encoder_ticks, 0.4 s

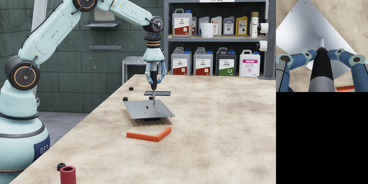R joints -38 26 80 -8 65 96, 433 332 920, 1 -2 -100, 58 -81 2, 23, tips 0 -19 146, 16 10 146, -18 11 146. Torso joints 155. Base. Camera 685 -1395 1244, -18 96 -21, 98 18 -1
1615,2345,2961,1955,2786,3139,23,0,-19,146,16,10,146,-18,11,146,155,0,0,2048

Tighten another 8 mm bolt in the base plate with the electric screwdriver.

1660,2386,2888,2040,2855,3060,9,-3,7,130,-12,-5,126,16,-13,117,155,0,0,2048
